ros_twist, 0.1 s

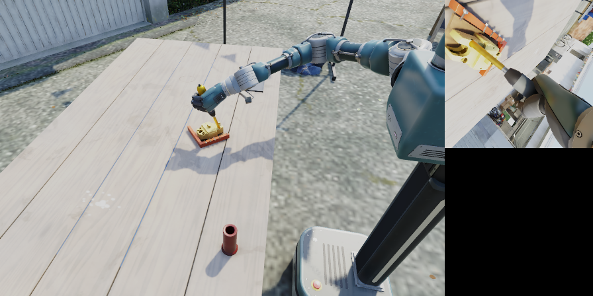R 717 -206 917, 89 -36 -28, 24 89 -38, 0, tips 13 46 122, 17 53 124, 6 40 73, -10 39 71, -23 37 69. Base. Camera 422 677 1538, 15 -71 -69, -98 -20 -1

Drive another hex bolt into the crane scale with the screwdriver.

twist: {linear: {x: 0.000, y: 0.000, z: 0.000}, angular: {x: -0.03, y: 0.07, z: -0.03}}
gripper: {position: 0.000}
thumb: {thumb_x: 0.000, thumb_y: 0.000, thumb_z: 0.000}
index: {index_x: 0.000, index_y: 0.000, index_z: 0.000}
middle: {middle_x: 0.000, middle_y: 0.000, middle_z: 0.000}
ring: {ring_x: 0.000, ring_y: 0.000, ring_z: 0.000}
little: {little_x: 0.000, little_y: 0.000, little_z: 0.000}
cmd_vel: {linear: {x: 0.000, y: 0.000}, angular: {z: 0.00}}
